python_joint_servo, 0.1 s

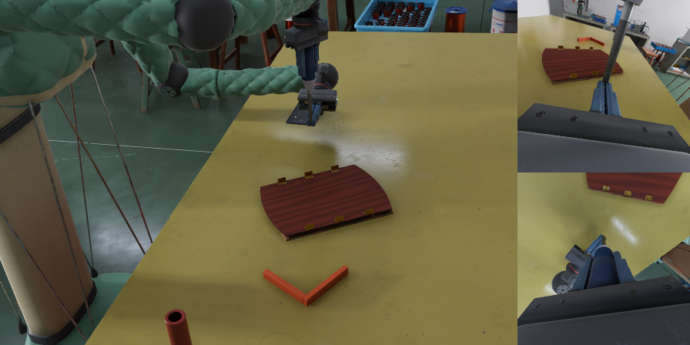R joints 85 0 -100 84 -95 80 -60, 699 282 1023, 0 0 -100, -57 -82 0, 36. L joints 10 23 1 85 99 -94 94, 700 293 859, 0 -97 -22, -100 0 0, 2. Torso joints 836. Camera 1040 -1172 1655, -28 80 -54, 96 28 -9
right.servo_j([1.485, 0.002, -1.747, 1.473, -1.651, 1.390, -1.045])
right.gripper.move(0.036)
left.servo_j([0.171, 0.399, 0.017, 1.484, 1.736, -1.635, 1.646])
left.gripper.move(0.002)
torso.move(0.836)

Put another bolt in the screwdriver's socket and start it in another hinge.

right.servo_j([1.485, 0.003, -1.743, 1.472, -1.648, 1.394, -1.048])
right.gripper.move(0.000)
left.servo_j([0.170, 0.394, 0.023, 1.483, 1.734, -1.639, 1.644])
left.gripper.move(0.000)
torso.move(0.833)
